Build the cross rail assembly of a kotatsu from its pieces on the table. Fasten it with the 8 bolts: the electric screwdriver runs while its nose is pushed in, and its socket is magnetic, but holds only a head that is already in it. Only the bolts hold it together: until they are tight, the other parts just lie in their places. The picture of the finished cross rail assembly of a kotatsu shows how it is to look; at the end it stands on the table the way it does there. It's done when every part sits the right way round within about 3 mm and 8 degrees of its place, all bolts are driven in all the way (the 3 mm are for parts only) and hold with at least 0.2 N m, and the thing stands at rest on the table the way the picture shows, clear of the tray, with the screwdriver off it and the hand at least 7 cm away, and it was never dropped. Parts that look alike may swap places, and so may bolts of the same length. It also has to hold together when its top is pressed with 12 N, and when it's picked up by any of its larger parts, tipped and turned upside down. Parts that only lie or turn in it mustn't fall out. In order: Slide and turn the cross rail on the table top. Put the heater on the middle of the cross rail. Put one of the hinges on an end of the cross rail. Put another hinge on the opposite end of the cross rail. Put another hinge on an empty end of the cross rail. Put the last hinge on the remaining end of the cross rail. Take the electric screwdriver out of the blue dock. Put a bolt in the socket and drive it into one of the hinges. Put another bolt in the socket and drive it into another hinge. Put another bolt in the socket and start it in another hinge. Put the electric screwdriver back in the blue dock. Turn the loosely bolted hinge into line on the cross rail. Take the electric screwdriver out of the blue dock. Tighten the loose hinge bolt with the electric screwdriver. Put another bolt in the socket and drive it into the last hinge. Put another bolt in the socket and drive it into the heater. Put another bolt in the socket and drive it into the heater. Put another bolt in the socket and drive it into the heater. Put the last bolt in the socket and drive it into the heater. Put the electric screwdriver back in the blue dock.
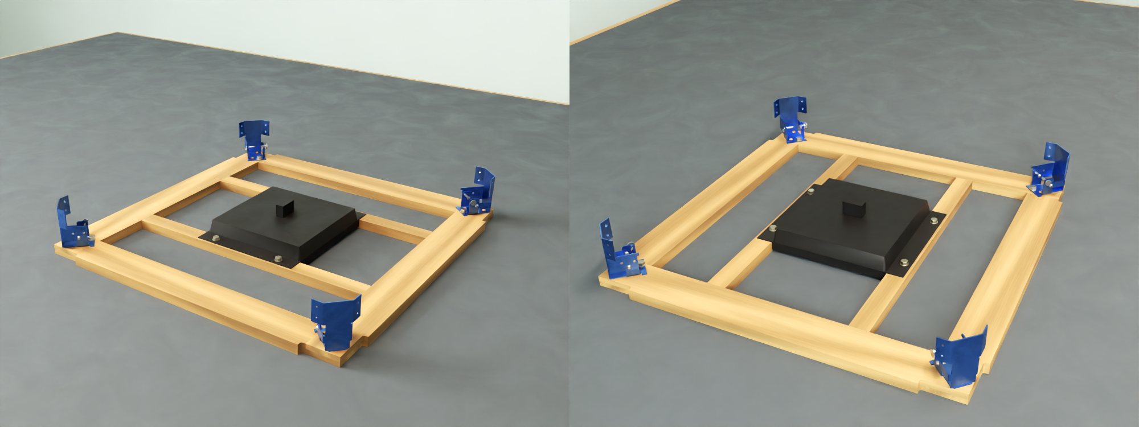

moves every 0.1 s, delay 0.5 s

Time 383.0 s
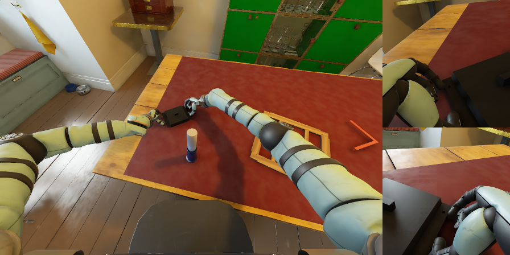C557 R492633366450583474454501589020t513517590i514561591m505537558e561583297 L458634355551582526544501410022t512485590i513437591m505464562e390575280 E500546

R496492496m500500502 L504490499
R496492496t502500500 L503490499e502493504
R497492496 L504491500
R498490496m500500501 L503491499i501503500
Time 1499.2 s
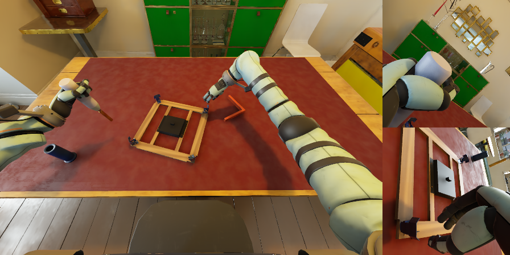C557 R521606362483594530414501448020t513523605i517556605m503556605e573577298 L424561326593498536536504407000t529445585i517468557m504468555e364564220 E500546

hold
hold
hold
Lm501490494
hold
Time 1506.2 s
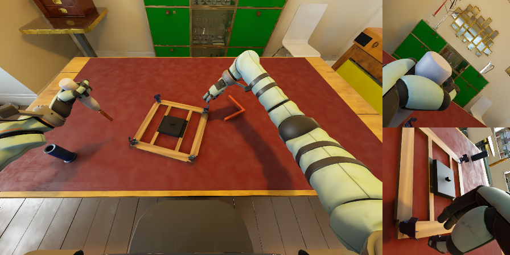C557 R521604362484594531414502449020t513523605i517556605m503556605e574576298 L424561326593498536536504407000t529445586i517468557m505468555e364564220 E500546

hold
hold
hold
R501498498 Lm500490495
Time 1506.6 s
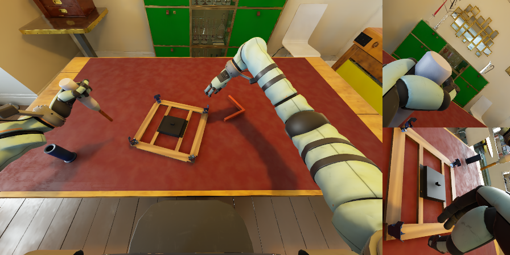C557 R522594361483594531414502449020t513523605i517556605m503556605e576572299 L424561326593498536536504407000t529445586i517468557m505468555e364564220 E500546

hold
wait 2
Lt499496497
Lm499490494
Li500494489
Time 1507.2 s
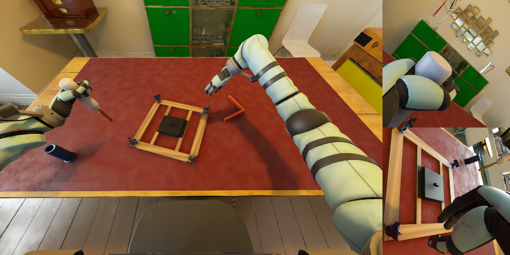C557 R522593361483594531414502449020t513523605i517556605m503556605e576572299 L424561326593498536536504407000t529445586i517468557m505468555e364564220 E500546

Lt499497498
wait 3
Li501494489m501490495
hold
Li502494489
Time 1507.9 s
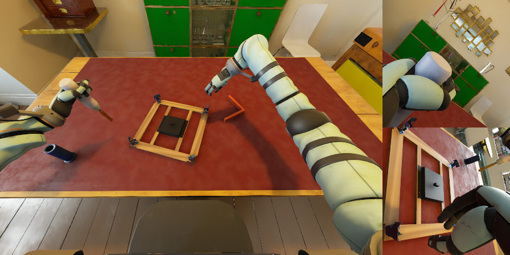C557 R522593361483594531414502449020t513523605i517556605m503556605e576572299 L424561326593498536536504407000t529445585i516468557m504468555e364564220 E500546

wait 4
Lt499498499
hold
hold
hold
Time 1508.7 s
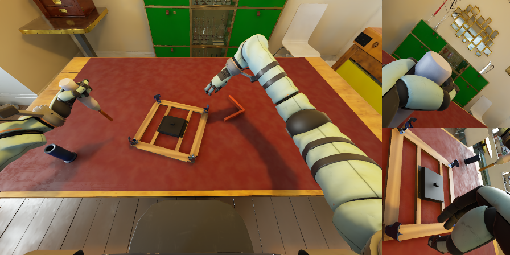C557 R522593361483594531414502449020t513523605i517556605m503556605e576572299 L424561326593498536536504407000t529445586i517468557m505468555e364564220 E500546

hold
hold
hold
hold
Lm500490494
hold
hold
hold
hold
hold
hold
hold
hold
hold
hold
Lt499497499
hold
hold
hold
Li501494488
hold
Lt499497497
hold
hold
hold
hold
Li501494489
hold
hold
hold
Lt500497499
Lm500490495
hold
hold
hold
hold
hold
hold
hold
hold
hold
hold
Lt499496497
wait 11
Lt499497498
hold
hold
hold
hold
hold
hold
Lt498497499
hold
Li501494490
Lt499497498
hold
hold
hold
hold
Li502494489
hold
hold
hold
hold
hold
hold
hold
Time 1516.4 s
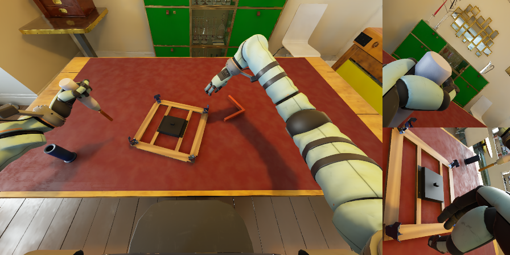C557 R522593361483594531414502449020t513523605i517556605m503556605e576572299 L424561326593498536536504407000t529445585i517468557m504468555e364564220 E500546

Li501494489
Lt500497497
hold
hold
hold
Lm500491494
hold
hold
Lt499497499
hold
hold
Lt499497499
hold
hold
Lt499497498
hold
Lm501490495
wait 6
Lm500490494
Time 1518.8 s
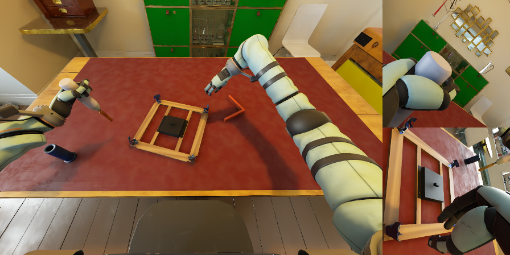C557 R522593361483594531414502449020t513523605i517556605m503556605e576572299 L424561326593498536536504407000t529445585i517468557m505468555e364564220 E500546

Lt499497497
hold
Lm499490495
hold
Li500494489
hold
Lt499498499
Li501494489
hold
Lm501490494
hold
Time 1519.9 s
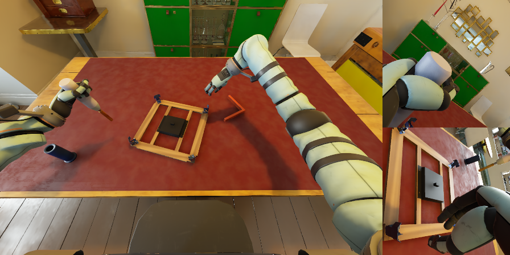C557 R522593361483594531414502449020t513523605i517556605m503556605e576572299 L424561326593498536536504407000t529445585i516468557m504468555e364564220 E500546

Lt499498499
hold
Li502494489
hold
hold
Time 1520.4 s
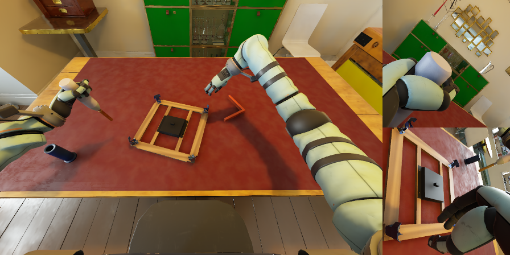C557 R522593361483594531414502449020t513523605i517556605m503556605e576572299 L424561326593498536536504407000t529445585i516468557m505468555e364564220 E500546

hold
Lt499497499
hold
hold
Li501494489
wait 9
Lt500497497
hold
hold
Lt499497498
hold
hold
Lt499497499
hold
hold
hold
Lm499490495
hold
hold
hold
hold
R502495498 L500494498m501490494
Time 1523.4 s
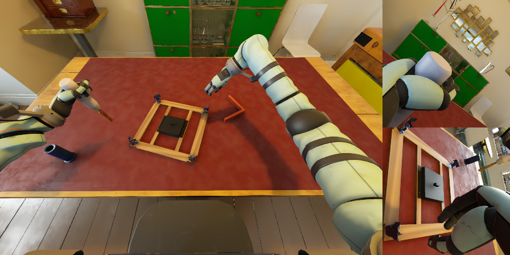C557 R522593361483594531414502449020t513523605i517556605m503556605e576572299 L424561326593498536536504407000t529445586i517468557m505468555e364564220 E500546

R504491497500501500500 L498490497500499500500
R513491489499504500500 L487491494499494500500
R525493478498508501500 L473494490498489501500
R534495471498511501500 L463494485497485501500
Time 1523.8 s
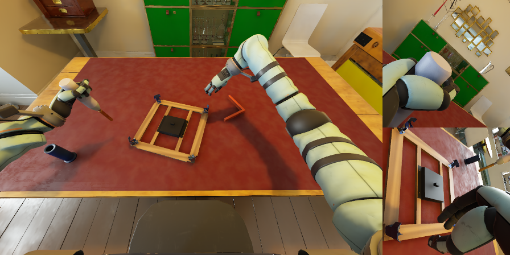C557 R522593361483594531414501449020t513523605i517556605m503556605e576572299 L424561326593498536536504407000t529445586i517468557m504468555e364564220 E500546

R539496469497512501500 L457493482497482500500
R541497468496513501500 L455494482497481500500
R540497468496513501500 L454494483497481500500
R539498468496513501500e536503464 L455494484497482499500
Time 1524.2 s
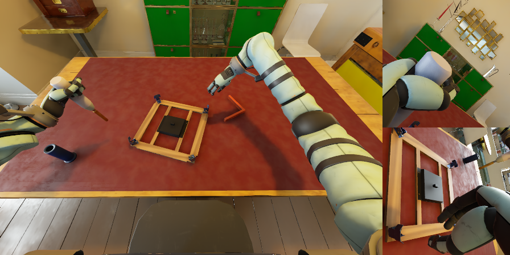C557 R528590356485594530411501455020t513523605i517556605m503556605e585573296 L418559324590499544544502410000t529445586i517468557m505468555e365564213 E500546

R540498468496513501500 L455495485497482499500
R537498470496512501500 L456495485497481500500
R533497473496511501500 L458497484497482500500e510511485
R525497480497508500500 L468503488497486500500
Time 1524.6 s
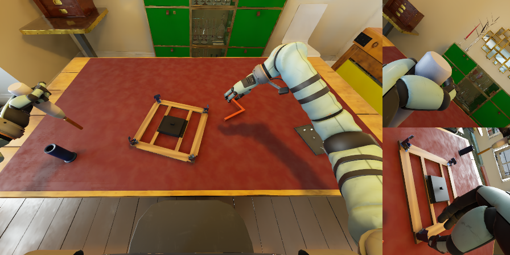C557 R545589343490595529404498473020t513523605i517556605m503556605e604576282 L396557317574502567567497426000t529445586i517468557m505468555e369567197 E500546

R517498488498505500500 L480509494498491500500
R509498494 L490511497499495500500
L497512498
L501507498
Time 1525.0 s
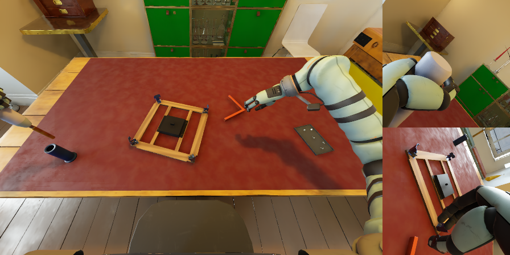C557 R562587329495596526400496493020t513523605i517556605m503556605e618574265 L374556309552505586586493449000t529445586i517468557m505468555e374570188 E500546

L501501498
hold
hold
hold
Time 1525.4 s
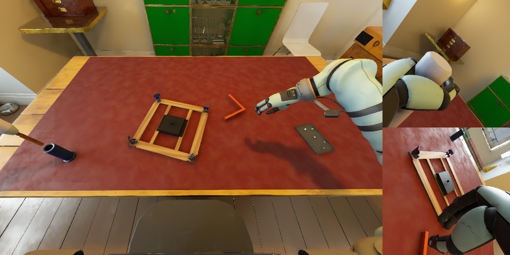C557 R566587326495597525400496497020t513523605i517556605m503556605e622573260 L370561308546506589589492454000t529445586i517468557m505468555e377575186 E500546

hold
hold
hold
hold
Lm500490495
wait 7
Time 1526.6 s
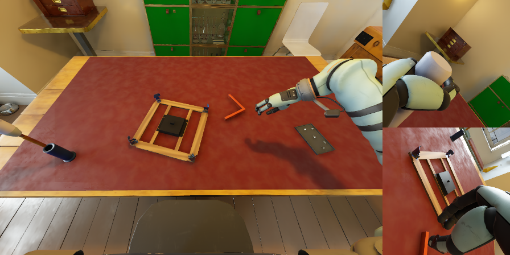C557 R566587326495597525400496496020t513523605i517556605m503556605e622573261 L370562307546506589589492454000t529445586i517468557m504468555e377576186 E500546

hold
Li500494489
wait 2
Li501494489
hold
Lt499497497m501491494
L500499499
L499503499
L499508499t499498498
L500515499
L500520498499500500500t499498499
L500523498
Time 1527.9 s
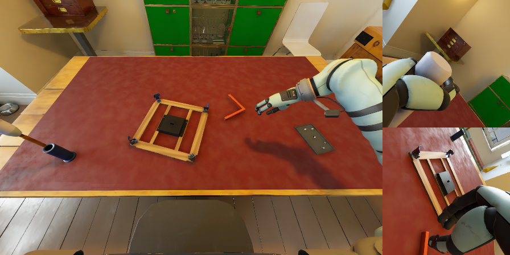C557 R566587326495597525400496496020t513523605i517556605m503556605e622573261 L370562307546506589589492454000t529445585i516468557m505468555e377576186 E500546

L501525499i502494489
L502525499m500490494
L501523499t499498499
L501520499
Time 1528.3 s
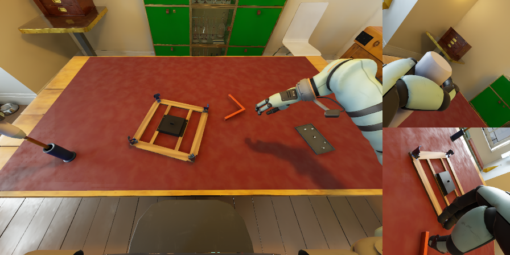C557 R566587326495597525400496496020t513523605i517556605m503556605e622573261 L370568308546506589589492454000t529445584i516468557m505468555e380580186 E500546

L500516499
L500510499i501494489
L500506499
L500504499t499498499
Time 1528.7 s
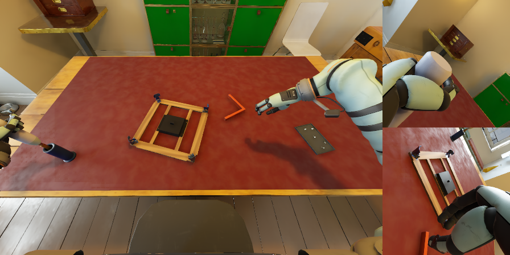C557 R566587326495597525400496496020t513523605i517556605m503556605e622573261 L370580307546506589589492455000t529445585i517468557m505468555e384586186 E500546

L501503499
hold
hold
hold
